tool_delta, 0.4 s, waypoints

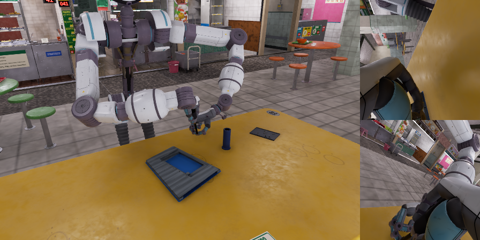R 56 525 1186, 13 94 32, 31 -35 89, 24, tips 21 30 153, 34 73 154, 9 77 154. L 79 652 1224, -28 54 -79, 94 0 -33, 0, tips 25 -50 133, 28 -66 135, 9 -55 81. Base. Camera 1458, -1 42 91, 100 3 0

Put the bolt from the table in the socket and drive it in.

R497501499500501522485t504530491i497485494m499482491 L500500499t501497499i500504498m500500500 B500500500
